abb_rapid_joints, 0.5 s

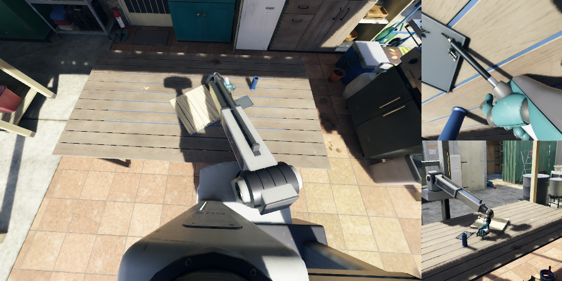R joints -16 69 268 -55 -69 -66, 791 6 46, 31 -95 -4, 17 10 -98, 0, tips 35 65 102, 18 32 74, 5 29 74, -8 26 68, -19 27 69. Torso joints 690. Base. Camera 10 173 884, 36 1 -93, 3 -100 0
MoveAbsJ [-15.6,69.4,267.6,-55.3,-69.1,-65.8], vmax, fine, tool0;
g_MoveTo 0.0;
Set_thumb [35.4,65.2,101.8];
Set_index [18.3,31.8,74.4];
Set_middle [5.1,29.1,73.9];
Set_ring [-8.3,26.0,68.3];
Set_little [-19.4,27.5,68.7];
Set_torso [690.2];
Set_base [0.0,0.0,0.0];

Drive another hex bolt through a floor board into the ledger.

MoveAbsJ [-15.8,69.3,261.4,-55.4,-68.9,-65.1], vmax, fine, tool0;
Set_thumb [34.3,68.1,100.1];
Set_index [19.6,31.8,74.0];
Set_middle [5.2,29.1,73.8];
Set_ring [-8.3,27.0,56.3];
Set_little [-18.3,27.5,48.7];
Set_base [0.1,0.1,0.0];
